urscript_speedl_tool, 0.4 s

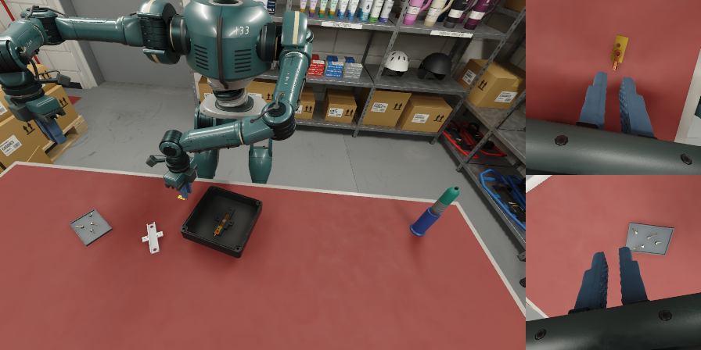R -537 421 531, 0 100 0, 94 0 -33, 13. L -227 637 534, 1 100 0, 32 0 95, 15. Base. Camera 677, 4 71 70, 100 -5 0

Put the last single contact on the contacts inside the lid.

speedl(in_tool([0.000, 0.000, 0.000, 0.00, 0.00, 0.00]), a=5) # right
rq_move(224) # right
speedl(in_tool([0.000, 0.000, 0.053, 0.00, 0.00, 0.00]), a=5) # left
rq_move(221) # left
set_base([0.000, 0.000, 0.000])
